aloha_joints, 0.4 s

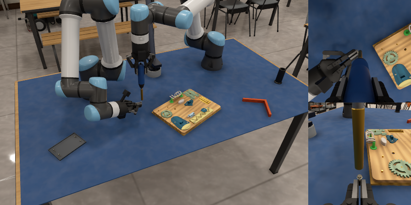R joints -26 13 133 83 49 19, 366 -248 83, -32 88 -35, 94 34 0, 2. L joints 54 28 64 92 90 42, 356 -220 286, 0 0 -100, 21 98 0, 32. Camera 1337 -578 925, -71 31 -63, 40 92 1
[0.945, 0.491, 1.111, 1.602, 1.569, 0.737, 0.38, -0.459, 0.219, 2.317, 1.441, 0.861, 0.331, 0.02]

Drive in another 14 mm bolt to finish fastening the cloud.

[0.944, 0.489, 1.110, 1.600, 1.570, 0.736, 0.00, -0.462, 0.312, 2.289, 1.341, 0.833, 0.220, 0.00]
